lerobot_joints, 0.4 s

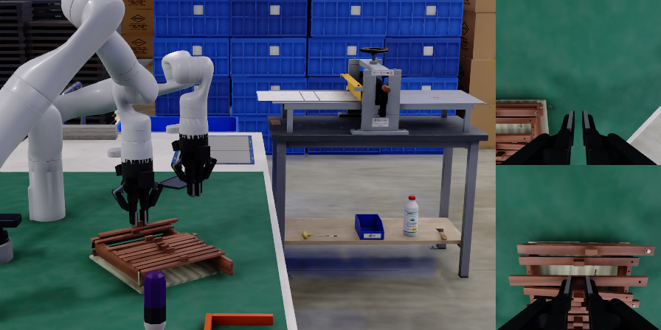R joints 27 42 -38 98 32 52 47, 355 29 101, 0 -1 -100, 82 58 -1, 17. L joints -24 76 -99 101 -106 -96 -24, 482 198 125, 0 0 -100, 82 57 0, 11. Camera 585 -1731 669, 2 97 -24, 100 -2 0
{"right_j1.pos": 26.7, "right_j2.pos": 41.5, "right_j3.pos": -38.1, "right_j4.pos": 98.4, "right_j5.pos": 31.6, "right_j6.pos": 51.6, "right_j7.pos": 47.2, "right_grip.pos": 20, "left_j1.pos": -23.6, "left_j2.pos": 75.7, "left_j3.pos": -99.1, "left_j4.pos": 101.2, "left_j5.pos": -105.8, "left_j6.pos": -95.8, "left_j7.pos": -24.2, "left_grip.pos": 13}

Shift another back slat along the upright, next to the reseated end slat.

{"right_j1.pos": 26.8, "right_j2.pos": 41.8, "right_j3.pos": -37.8, "right_j4.pos": 99.1, "right_j5.pos": 32.0, "right_j6.pos": 50.2, "right_j7.pos": 46.7, "right_grip.pos": 14, "left_j1.pos": -23.6, "left_j2.pos": 75.7, "left_j3.pos": -99.1, "left_j4.pos": 101.2, "left_j5.pos": -105.8, "left_j6.pos": -95.7, "left_j7.pos": -24.2, "left_grip.pos": 13}
